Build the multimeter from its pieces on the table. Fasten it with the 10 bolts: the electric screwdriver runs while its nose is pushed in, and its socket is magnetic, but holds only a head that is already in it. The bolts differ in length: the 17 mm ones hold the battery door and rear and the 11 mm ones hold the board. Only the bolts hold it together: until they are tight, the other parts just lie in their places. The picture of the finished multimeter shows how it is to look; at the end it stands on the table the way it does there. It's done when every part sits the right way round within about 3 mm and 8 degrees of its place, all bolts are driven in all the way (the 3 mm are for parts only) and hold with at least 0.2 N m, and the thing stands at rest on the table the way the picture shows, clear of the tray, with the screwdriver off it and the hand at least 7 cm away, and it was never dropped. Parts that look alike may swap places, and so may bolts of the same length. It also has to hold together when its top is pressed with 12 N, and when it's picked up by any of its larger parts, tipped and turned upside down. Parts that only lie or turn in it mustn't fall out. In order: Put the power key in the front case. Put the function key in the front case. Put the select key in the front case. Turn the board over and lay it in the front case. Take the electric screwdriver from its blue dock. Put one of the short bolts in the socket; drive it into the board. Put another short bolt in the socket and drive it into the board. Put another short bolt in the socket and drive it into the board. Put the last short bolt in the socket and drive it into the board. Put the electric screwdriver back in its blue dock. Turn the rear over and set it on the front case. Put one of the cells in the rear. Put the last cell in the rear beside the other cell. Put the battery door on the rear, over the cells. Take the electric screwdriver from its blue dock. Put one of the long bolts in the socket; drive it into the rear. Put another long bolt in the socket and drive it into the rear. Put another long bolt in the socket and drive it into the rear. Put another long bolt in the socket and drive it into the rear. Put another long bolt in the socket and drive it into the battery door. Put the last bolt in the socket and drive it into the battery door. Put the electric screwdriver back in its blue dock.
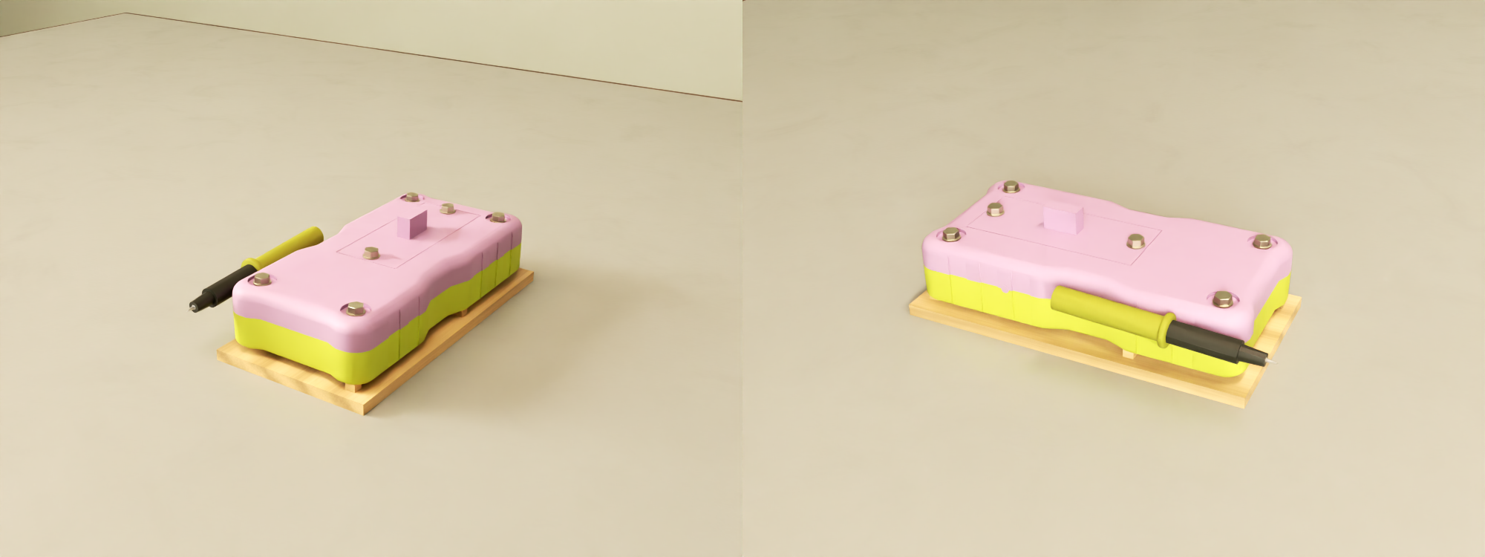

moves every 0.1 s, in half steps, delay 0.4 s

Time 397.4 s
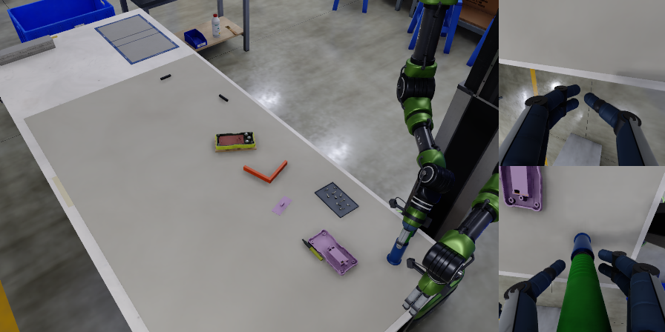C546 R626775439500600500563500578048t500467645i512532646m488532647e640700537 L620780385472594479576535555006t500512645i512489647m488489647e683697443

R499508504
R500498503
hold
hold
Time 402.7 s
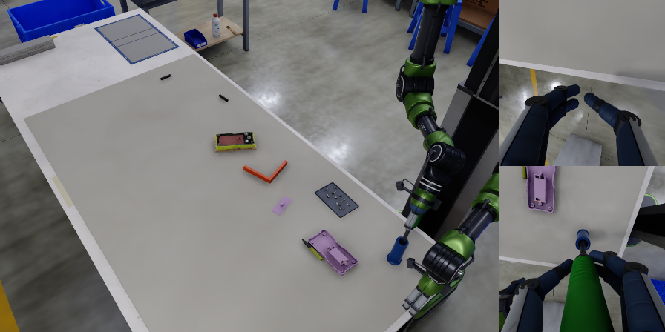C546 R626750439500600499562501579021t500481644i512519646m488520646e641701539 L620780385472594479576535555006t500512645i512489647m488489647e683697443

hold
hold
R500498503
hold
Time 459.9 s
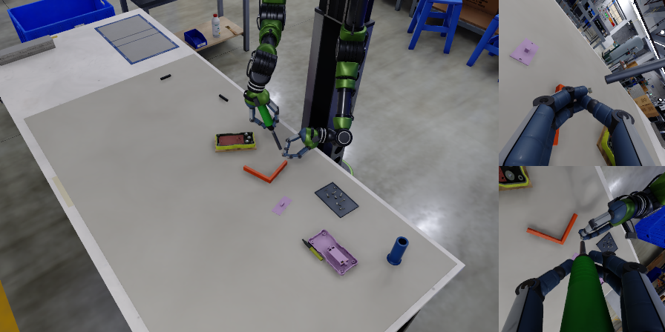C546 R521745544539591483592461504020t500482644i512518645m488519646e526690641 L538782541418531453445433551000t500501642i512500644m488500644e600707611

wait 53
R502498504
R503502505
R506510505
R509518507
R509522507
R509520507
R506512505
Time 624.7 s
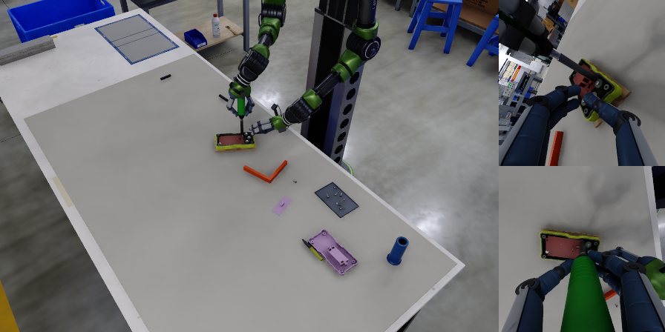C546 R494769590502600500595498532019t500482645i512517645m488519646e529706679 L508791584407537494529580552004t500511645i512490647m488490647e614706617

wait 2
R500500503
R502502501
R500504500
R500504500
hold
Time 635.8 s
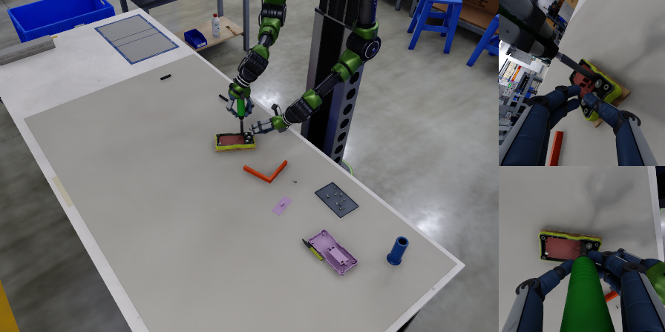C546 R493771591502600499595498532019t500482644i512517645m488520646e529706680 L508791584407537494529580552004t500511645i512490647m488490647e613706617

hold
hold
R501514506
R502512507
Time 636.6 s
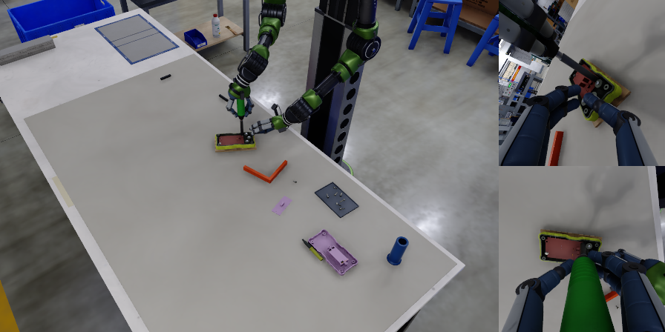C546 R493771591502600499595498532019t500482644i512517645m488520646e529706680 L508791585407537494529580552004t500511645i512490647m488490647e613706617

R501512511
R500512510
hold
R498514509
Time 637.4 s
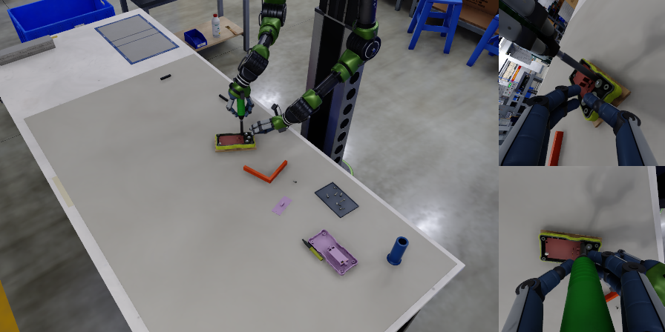C546 R493772592502600499595499532019t500482644i512517645m488520646e529706681 L508791584407537494529580552004t500511645i512490647m488490647e613706617

R499512504
R501512506
hold
R502512507
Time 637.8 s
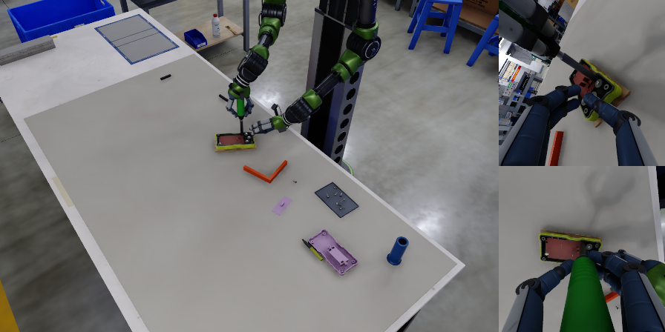C546 R493772591502600499595498532019t500482644i512517645m488520646e529706680 L508791584407537494529580552004t500511645i512490647m488490647e613706617

hold
hold
hold
hold
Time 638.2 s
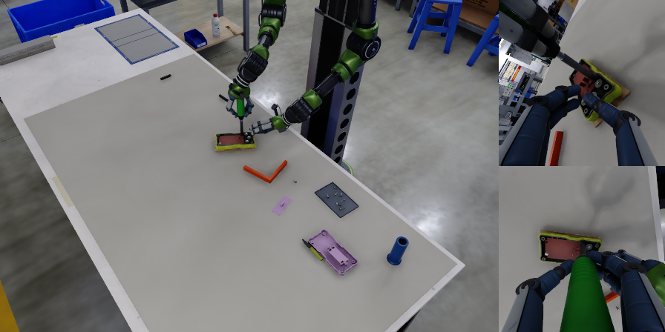C546 R493772591502600500595498532019t500482644i512517645m488520646e529706680 L508791584407537494529580552004t500511645i512490647m488490647e613706617

R501510508
hold
hold
hold
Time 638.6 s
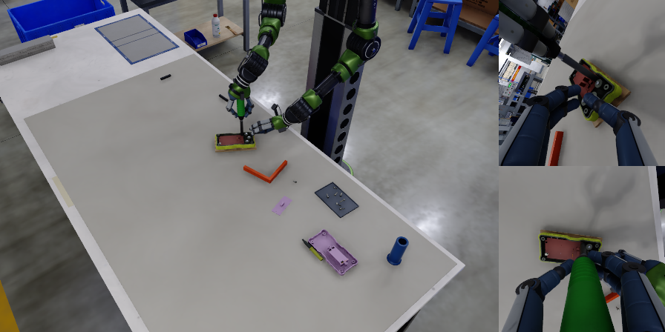C546 R493772591502600500595498532019t500482644i512517645m488520646e529706680 L508791584407537494529580552004t500511645i512490647m488490647e613706617

hold
R499510507
R501512506
hold
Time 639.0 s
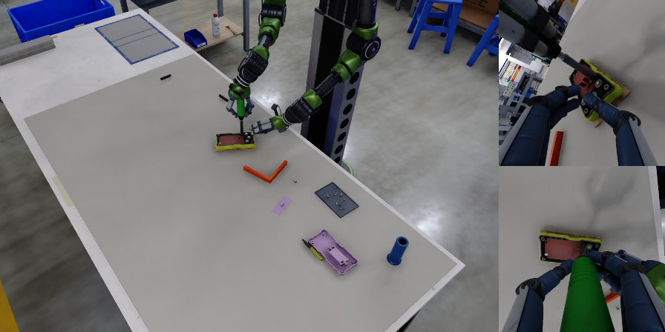C546 R493772591502600500595498532019t500482644i512517645m488520646e529706680 L508791584407537494529580552004t500511645i512490647m488490647e613706617

hold
hold
R501512508
hold
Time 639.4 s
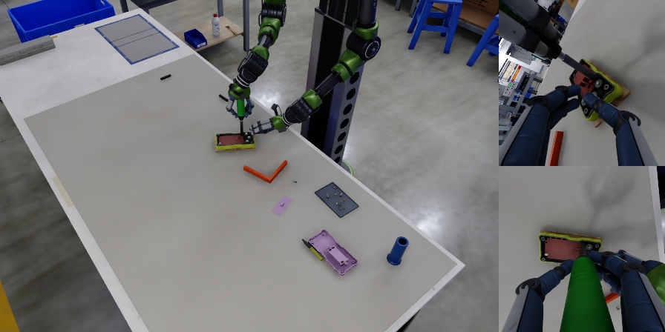C546 R493772591502600500595498532019t500482644i512517645m488520646e529706680 L508791584407537494529580552004t500511645i512490647m488490647e613706617

hold
hold
hold
hold
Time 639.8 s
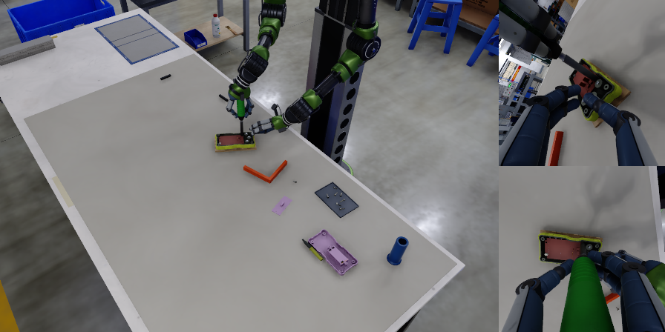C546 R493772591502600500595498532019t500482644i512517645m488520646e529706680 L508791584407537494529580552004t500511645i512490647m488490647e613706617

hold
hold
hold
hold
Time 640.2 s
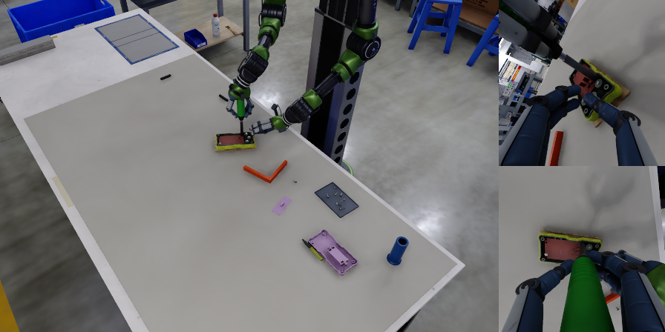C546 R493773591502600500595498532019t500482644i512516645m488520646e529706680 L508791584407537494529580552004t500511645i512490647m488490647e613706617

hold
hold
hold
hold
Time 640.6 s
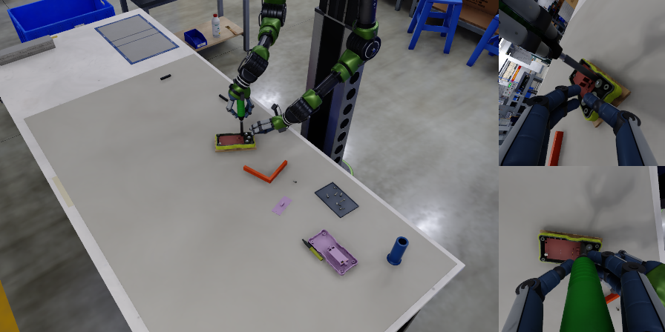C546 R493773591502600499595498532019t500482644i512516645m488520646e529706680 L508791584407537494529580552004t500511645i512490647m488490647e613706617

hold
hold
hold
hold
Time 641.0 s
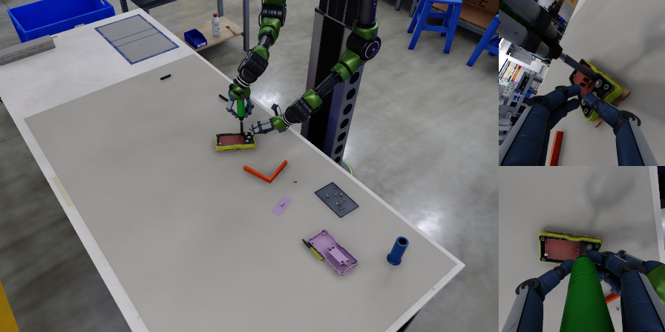C546 R493773591502600499595498532019t500482644i512516645m488520646e529706680 L508791584407537494529580552004t500511645i512490647m488490647e613706617

hold
hold
hold
hold
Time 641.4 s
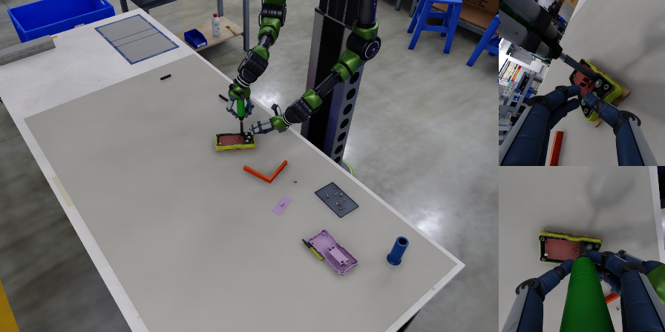C546 R493773591502600499595498532019t500482644i512516645m488520646e529706680 L508791584407537494529580552004t500511645i512490647m488490647e613706617

hold
hold
hold
hold
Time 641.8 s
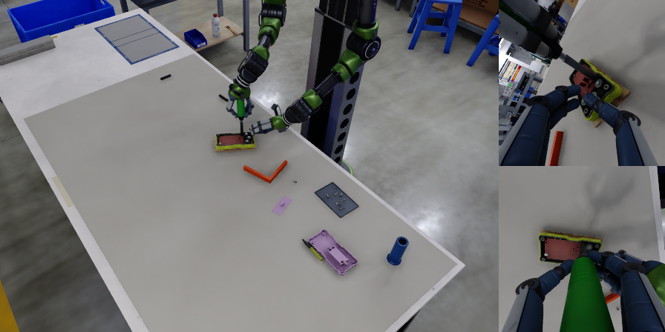C546 R493773591502600499595498532019t500482644i512516645m488520646e529706680 L508791584407537494529580552004t500511645i512490647m488490647e613706617

hold
hold
hold
Rt500524489i500485494m500477491
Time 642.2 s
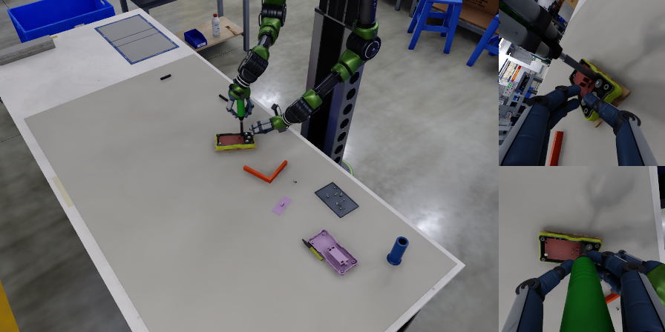C546 R493773591502600499595498532019t500482644i512516645m488520646e529706680 L508791584407537494529580552004t500511645i512490647m488490647e613706617

R501508506t500519492i500488496m500480493
R501506506t500516494i500491497m500483494
Rt500514495i500493497m500485494
Rt500512496i500494498m500486495
Rt500511496i500494498
Ri500495499m500487496
Rt500510497
Rm500488496
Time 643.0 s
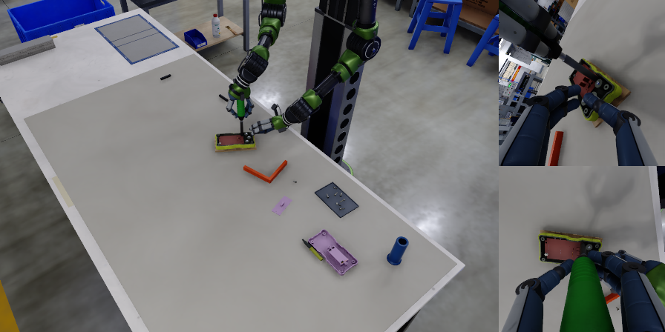C546 R493772591502600500595498532021t500481645i512517646m488520646e529706680 L508791584407537494529580552004t500511645i512490647m488490647e613706617

Rt500509497i500496498
L500504500
L498508499
Ri500496499 L497510498
L497510498498500499500
L497510498
L498512499
L500510500
L500510500
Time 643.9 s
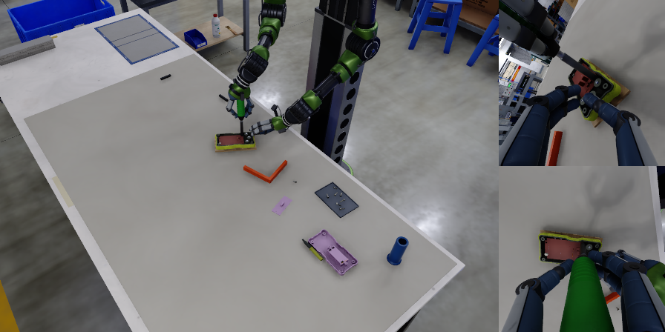C546 R493772591502600500595498532021t500481645i512518646m488520646e529706680 L508792584407537494529580552004t500511645i512490647m488490647e612706616

L500508503
L499506502
hold
L500504500t500500501
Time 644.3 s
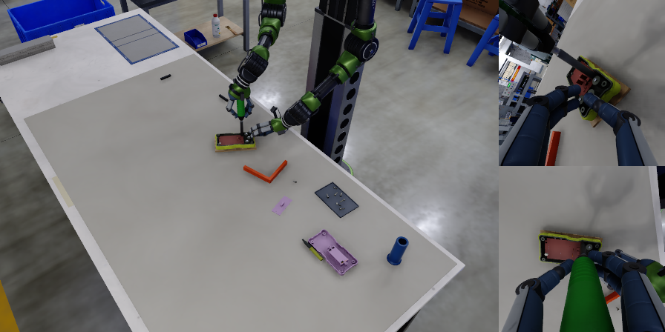C546 R493772591502600500595498532021t500481645i512518646m488520646e529706680 L507794584408538494529580552004t500511645i512490647m488490647e611706615

L500504500t500501501
L499506502
L500506503
R500498500500500500500 L500500500t500503501
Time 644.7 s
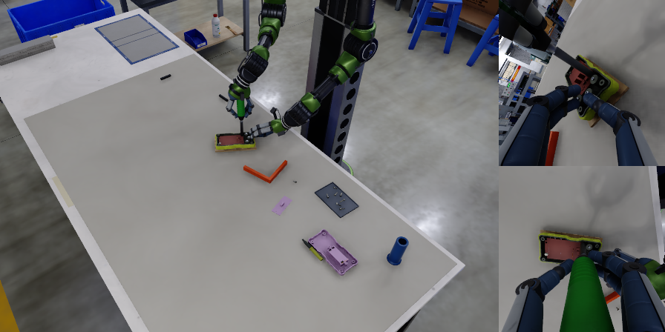C546 R493772591502600500595498532021t500481645i512518646m488520646e529706680 L507795584408538494529580552003t500510645i512490647m488490647e610706614

L500498500
Lt500505502
R500502503 Lt500505502
hold
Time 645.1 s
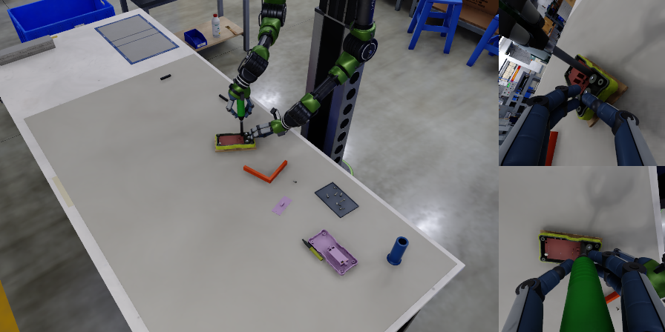C546 R493772591502600500595498532021t500481645i512518646m488520646e529706680 L507796584408538494529580552001t500508644i512490647m488490647e610706614

Lt500505502
hold
R500504503 Lt500505502
R500502503 L500502503
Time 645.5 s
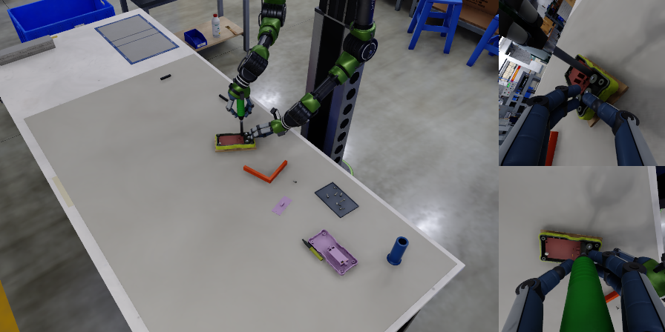C546 R493772591502600500595498532021t500481645i512518646m488520646e529706680 L507795584408538494529580552003t500510645i512490647m488490647e610706614

R500500503 L500504503t500505502
R500496503 L500506503t500506502
R500492503
R500486503 Lt500507502
R502480501
R502478501 Lt500508502
R502480501 Lt500509502
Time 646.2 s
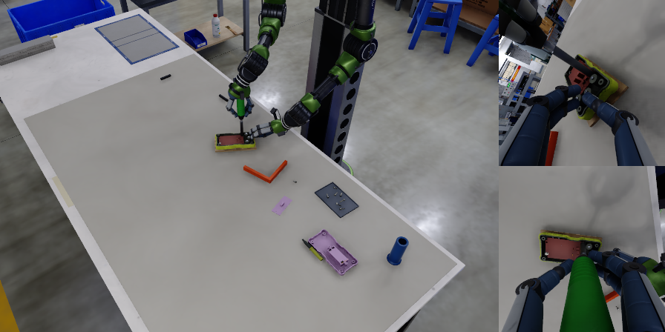C546 R493771591502600500595498532021t500481645i512518646m488520646e529706680 L507796584408538494529580552002t500509645i512490647m488490647e610706614

R500476500 L502500501
R500468500 L502496501t500510503
R500464500 L503488502
R500466503 L503478502
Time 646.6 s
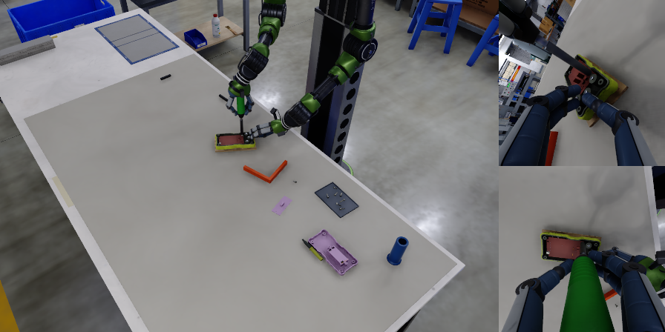C546 R493768592502600500595498532021t500481645i512518646m488520646e529706681 L507796584408538494529580552002t500509644i512490647m488490647e610706614

R500474503 L504474501
Lt500503501
Lt500496499
Lt500493498
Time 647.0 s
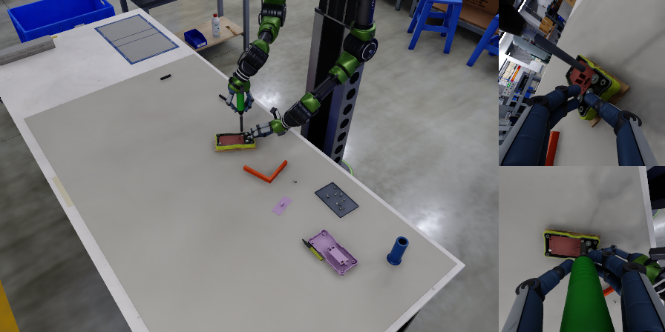C546 R493763591502600500595498532021t500481645i512518646m488520646e529706681 L507794583408538494529580552009t500516647i512490647m488490647e611706615

hold
R502498501
Rm500489497
L500498503t500499500
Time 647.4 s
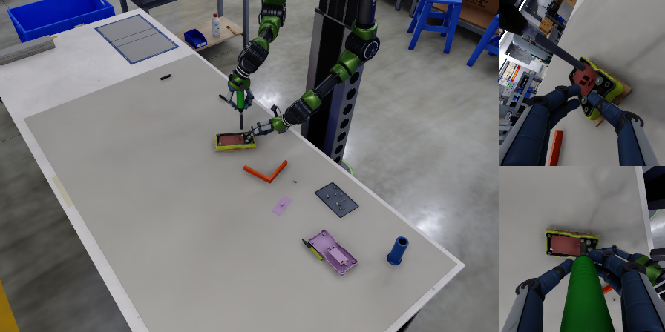C546 R493762591502600500595498532021t500481645i512518646m488520646e529706681 L508792583408538494529580552008t500515646i512490647m488490647e612706616

hold
hold
hold
hold
hold
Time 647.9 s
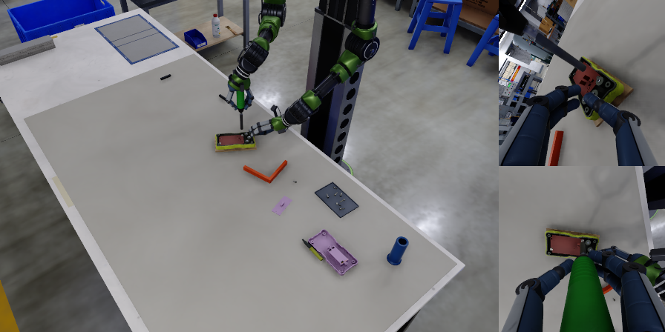C546 R493762591502600500595498532021t500481645i512518646m488520647e529706681 L507792583408538494529580552004t500511645i512490647m488490647e612706616

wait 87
Lt500502500i500498500m500498500
L504496498498502499500
L508490493494508498500
L516488480486522492500
L523488464475536486500
L531492448468548480500
L534494437463556476500
L537498433461560475500
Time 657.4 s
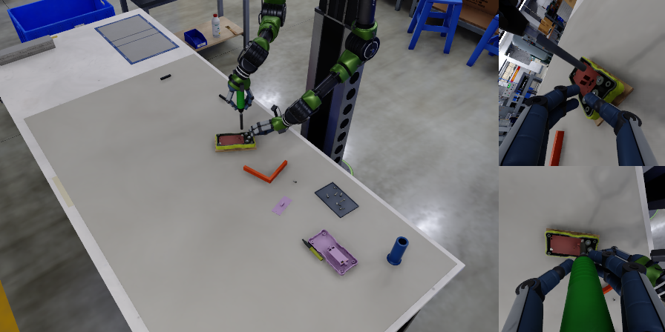C546 R493762591502600500595498532021t500481645i512518646m488520647e529706681 L508791583408538495531581550008t500513646i512488647m488489647e612706617

L539502431460562474500
L539506434460562474500
L537506433460562474500
L535504433460562474500
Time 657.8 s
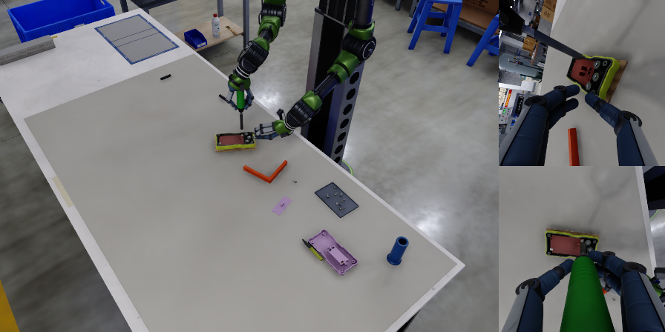C546 R493762591502600500595498532021t500481645i512518646m488520647e529706681 L513790574414550513551583522008t500513646i512488647m488488647e606707614

L533504435460562474500
L534502437458562472500
L534502440457562474500
L534500440459562475500
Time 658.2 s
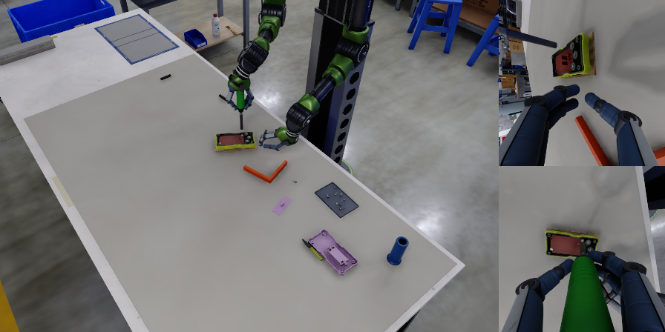C546 R493762591502600500595498532021t500481645i512518646m488520647e529706681 L520791562431566528564575481008t500513646i512488647m488488647e600707608

L534500440460562474500
L535500439460562474500
L537498440459560475500
L538500441459560475500
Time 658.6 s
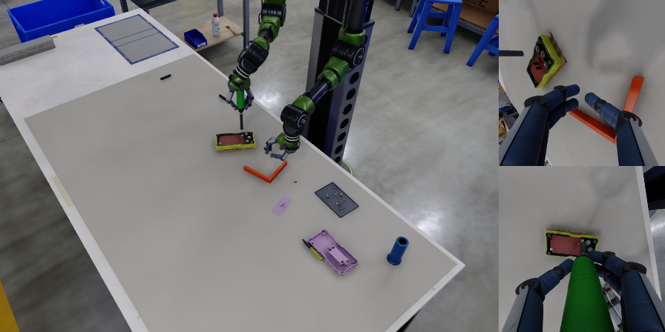C546 R493762591502600500595498532021t500481645i512518646m488520647e529706681 L527792551454583532559556442008t500513646i512488647m488488647e596707604

L537498440459560475500
L534504443460558476500
L531510448466552478500
L524514463474540485500
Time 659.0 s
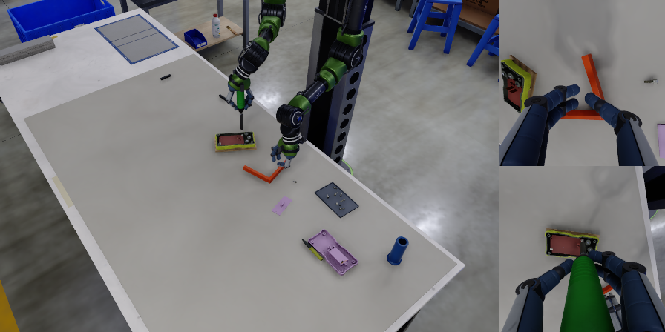C546 R493762591502600500595498532021t500481645i512518646m488520647e529706681 L533792540478595523538530413008t500513646i512488647m488488647e595707602

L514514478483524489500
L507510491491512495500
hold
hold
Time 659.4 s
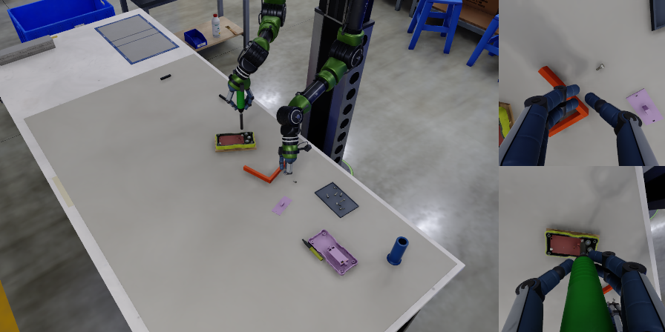C546 R493762591502600500595498532021t500481645i512518646m488520647e529706681 L540794529497600506508506401008t500513646i512488647m488488647e595707603

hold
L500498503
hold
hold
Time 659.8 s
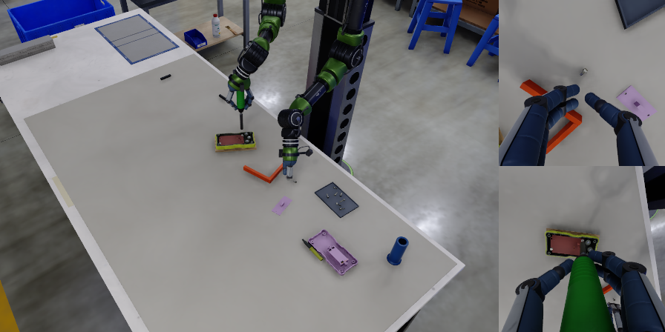C546 R493762591502600500595498532021t500481645i512518646m488520647e529706681 L541796527501600501500501400008t500513646i512488647m488488647e595707603

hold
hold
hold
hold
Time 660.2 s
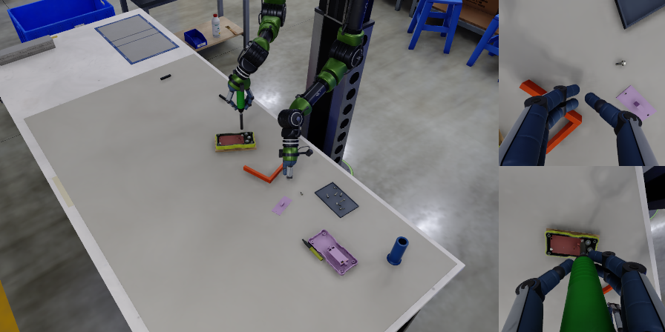C546 R493762591502600500595498532021t500481645i512518646m488520647e529706681 L541796527500600501500501400008t500513646i512488647m488488647e595707603

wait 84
Ri500496499
hold
hold
hold
hold
hold
hold
hold
hold
hold
hold
L506500492500506500500
L512500481500514500500
L521502460499528502500
L527502443499540502500
L530502439497540500500
L525500449497532500500
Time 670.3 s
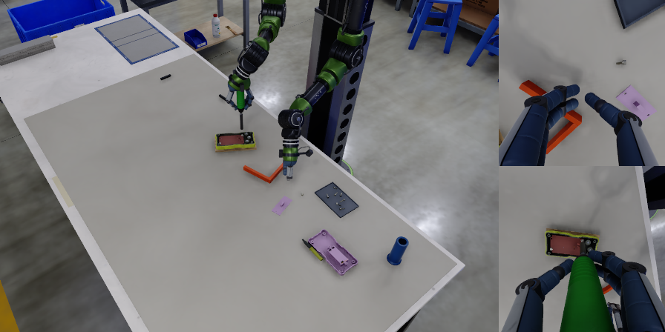C546 R493762591502600500595498532021t500481645i512518646m488520647e529706681 L541796525501600501497501400008t500513646i512488647m488488647e595707602

L516500470497520500500
L510498487
hold
hold
